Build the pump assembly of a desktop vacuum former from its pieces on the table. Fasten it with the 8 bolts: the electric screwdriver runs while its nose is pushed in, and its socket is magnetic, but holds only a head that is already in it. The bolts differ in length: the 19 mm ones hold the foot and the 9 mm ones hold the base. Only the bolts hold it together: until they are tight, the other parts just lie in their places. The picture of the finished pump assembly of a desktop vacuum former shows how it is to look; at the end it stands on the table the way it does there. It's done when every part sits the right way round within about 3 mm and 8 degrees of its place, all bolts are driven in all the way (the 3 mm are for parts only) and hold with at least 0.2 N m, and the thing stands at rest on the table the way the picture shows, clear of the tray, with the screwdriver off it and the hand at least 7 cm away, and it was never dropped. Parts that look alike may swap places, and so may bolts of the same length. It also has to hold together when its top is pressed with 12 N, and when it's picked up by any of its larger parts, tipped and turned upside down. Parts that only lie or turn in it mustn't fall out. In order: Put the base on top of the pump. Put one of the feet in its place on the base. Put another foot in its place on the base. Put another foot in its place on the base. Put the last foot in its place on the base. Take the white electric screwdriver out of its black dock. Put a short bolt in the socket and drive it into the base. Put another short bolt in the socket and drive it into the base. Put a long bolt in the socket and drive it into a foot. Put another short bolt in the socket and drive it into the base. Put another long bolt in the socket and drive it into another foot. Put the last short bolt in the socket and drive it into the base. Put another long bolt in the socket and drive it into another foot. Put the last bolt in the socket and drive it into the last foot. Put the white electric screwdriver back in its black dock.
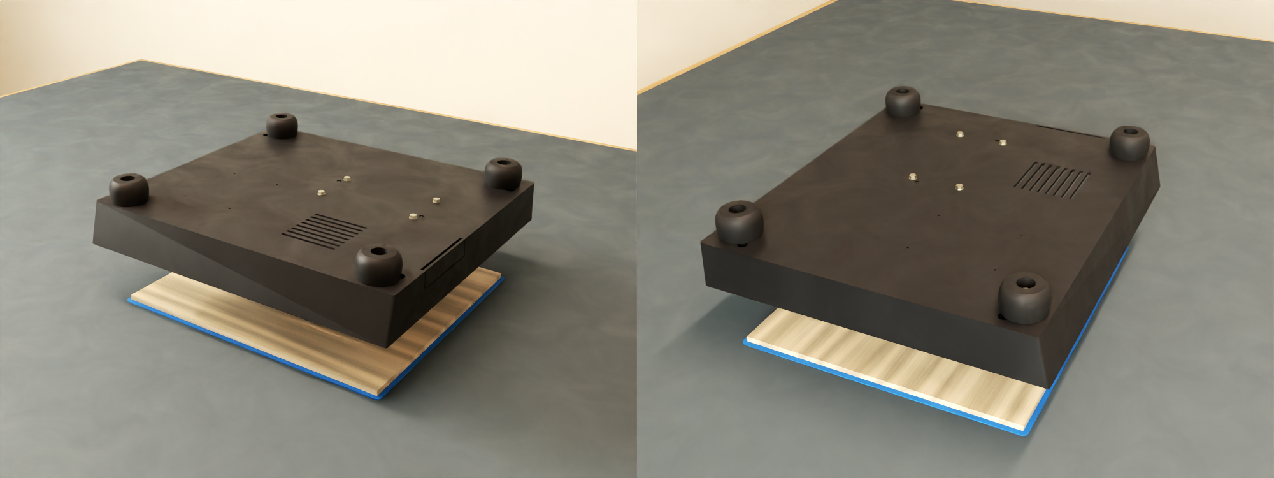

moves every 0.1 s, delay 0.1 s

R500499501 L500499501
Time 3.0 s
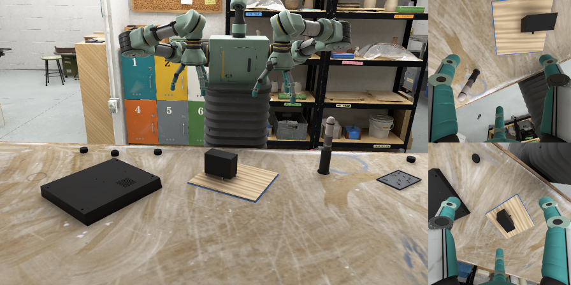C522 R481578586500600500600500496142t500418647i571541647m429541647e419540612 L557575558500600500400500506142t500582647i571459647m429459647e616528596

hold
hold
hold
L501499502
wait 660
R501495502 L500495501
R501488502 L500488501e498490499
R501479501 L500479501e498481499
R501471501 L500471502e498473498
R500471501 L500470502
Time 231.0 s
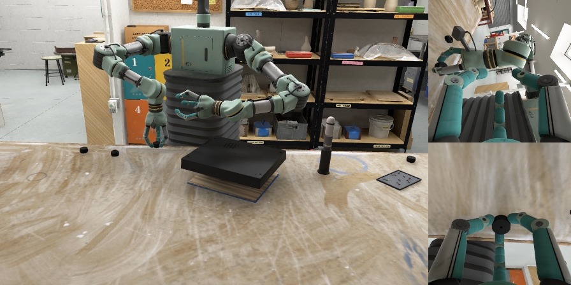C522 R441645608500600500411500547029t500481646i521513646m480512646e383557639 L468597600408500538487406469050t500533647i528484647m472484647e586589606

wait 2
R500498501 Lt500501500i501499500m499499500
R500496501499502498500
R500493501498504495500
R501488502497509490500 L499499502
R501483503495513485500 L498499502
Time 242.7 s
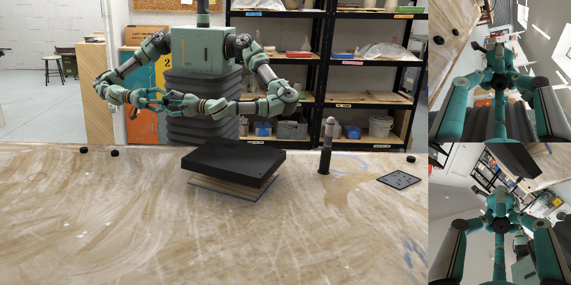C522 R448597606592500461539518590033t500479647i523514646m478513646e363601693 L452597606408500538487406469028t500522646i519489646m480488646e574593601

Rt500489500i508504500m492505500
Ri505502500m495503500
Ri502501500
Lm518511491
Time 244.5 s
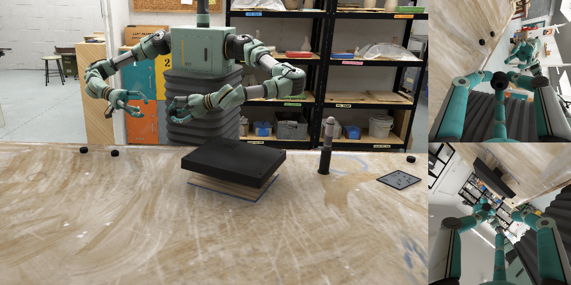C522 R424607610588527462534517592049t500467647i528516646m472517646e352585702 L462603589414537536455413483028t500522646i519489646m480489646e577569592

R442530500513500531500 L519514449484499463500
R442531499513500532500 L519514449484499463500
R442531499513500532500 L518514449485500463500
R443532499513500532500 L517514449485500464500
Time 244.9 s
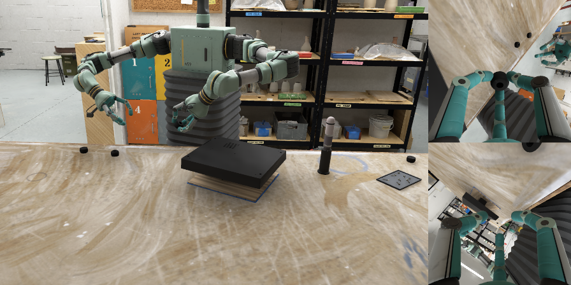C522 R403619611571563469528514595049t500467647i528516646m472517646e349575699 L469610571440576525421439497028t500522646i519490646m480489646e567552586

R443532499513500531500 L517514450485500464500
R443533499513500531500 L517514451484500464500
R443532498513500531500 L515516456485500467500
R443532499513500532500 L512522465488500474500
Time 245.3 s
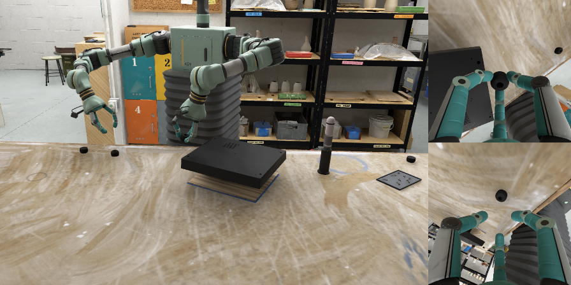C522 R384631610546587480524509597049t500467647i528516646m472517646e349569692 L475616554474596511404474504028t500522646i519490646m480489646e550541582

R447530499512500530500 L508525477492500482500
R453527499511500527500 L505524489
R463521499509500522500 L503518496
R474515499507500517500 L502510500499501498500
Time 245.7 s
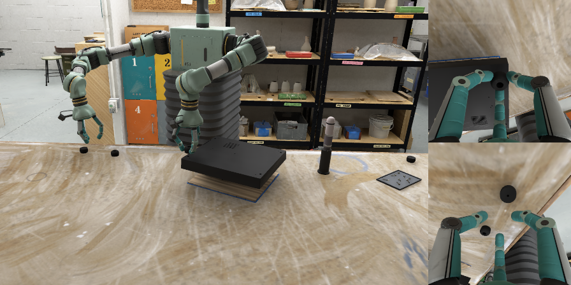C522 R367641610519598492523504597049t500467647i528516646m472517646e351566684 L478622544497600501400497505028t500522646i519490646m480489646e536541581

R484509500504500511500 Lm517512490
hold
hold
hold
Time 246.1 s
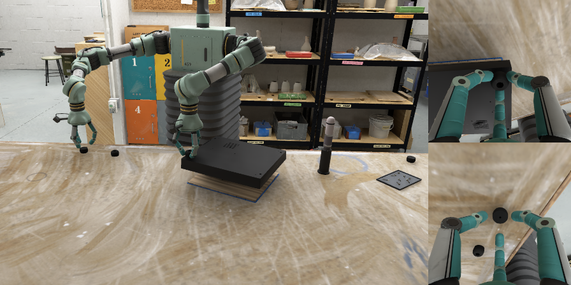C522 R358646610502600499522500597049t500467647i528516646m472517646e353566679 L479626543500600500400500506028t500522646i519490646m480489646e535542581

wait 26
Li484511491
hold
hold
hold
hold
L501500501501500501500
L501501500502500502500
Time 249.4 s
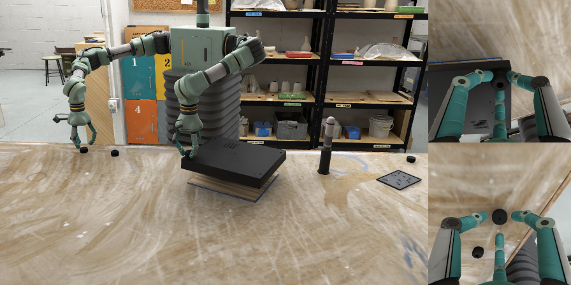C522 R357646610500600500522500597049t500467647i528516646m472517646e353566679 L479626543500600500400500506028t500522646i519490646m480489646e535542581

L501502500503500502500
L501503500
L501503500
L501502501
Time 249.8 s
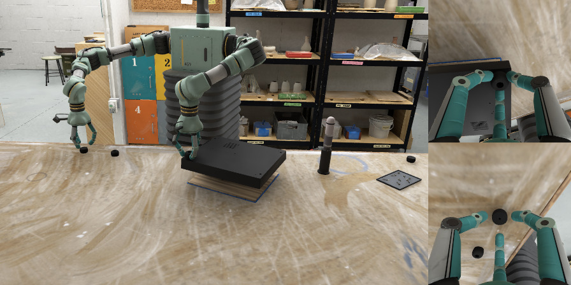C522 R357646610500600500522500597049t500467647i528516646m472517646e353566679 L479627543498600503400498506028t500522646i519490646m480489646e535543581

hold
hold
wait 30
R501499501 Lt500487495i487509494m514510493
R501502501 Lt500495498i495504498m505504498
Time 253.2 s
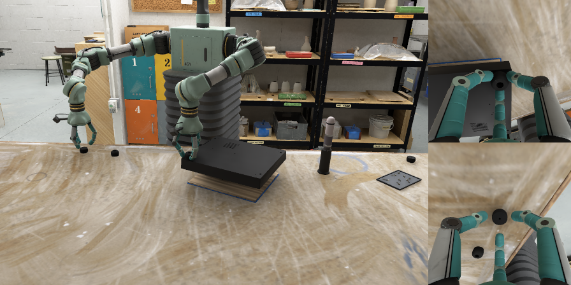C522 R357646610500600500522500597049t500467647i528516646m472517646e353566679 L479627543498600503400498506028t500522646i519490646m480489646e534544581

R502506501 Lt500501500i501500500m499500500
R502512501500500501500 Lt500502500i502499500m498499500
R502516501 Lt500503500i503498500m498498500
R502516501 Lt500504500i503498500m497498500
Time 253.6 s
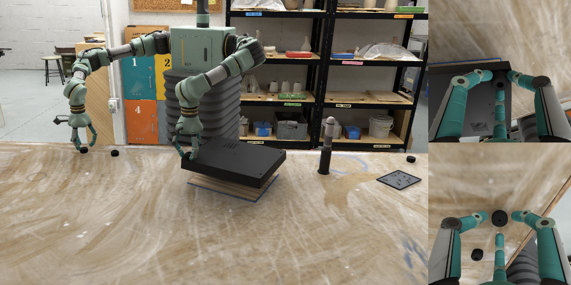C522 R357649610500600500522500597049t500467647i528516646m472517646e353567679 L479627543498600503400498506033t500525647i521489646m478488646e534544581

R502513501 Lt500507500i506496500m494496500
R501508501 Lm495497500
hold
hold
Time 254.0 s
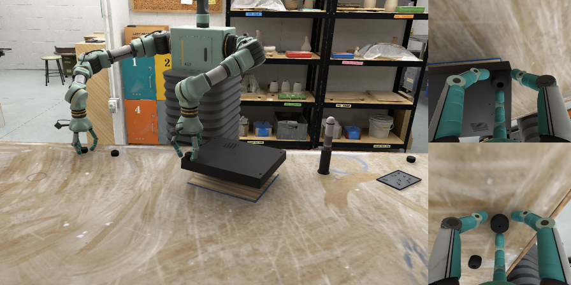C522 R357653610500600500522500597049t500467647i528516646m472517646e354570678 L479627543498600503400498506046t500531647i526485646m473485646e534544581

R501499501t500503500i498499500m503498500 Li501499500
Rt500505500i497498500m504497500
Rt500505500i497498500
Rt500505500i497498500m504498500
Rt500505500i497498500m504498500
